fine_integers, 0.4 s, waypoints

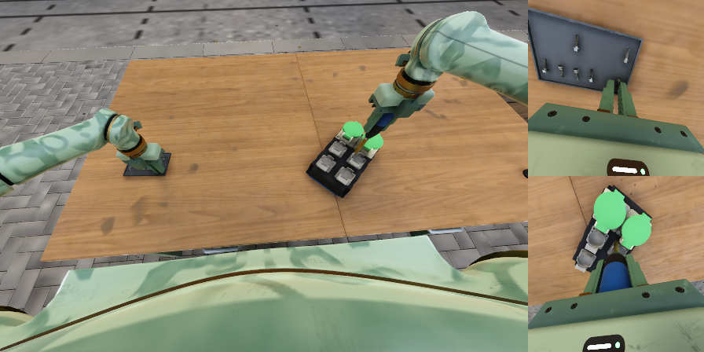R 460 -350 184, 2 0 -100, 0 -100 0, 36. L 478 339 18, 0 -1 -100, -8 -100 1, 9. Base. Camera 141 -5 561, 45 -4 -89, -9 -100 0
46033,-35045,18384,-31380,33,-255,3605,47828,33861,1765,31339,-1252,-43,915,0,0,0

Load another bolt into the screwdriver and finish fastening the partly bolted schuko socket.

46063,-35064,17878,-31414,26,-202,2616,47828,33861,1565,31346,-1295,66,957,-9,54,1
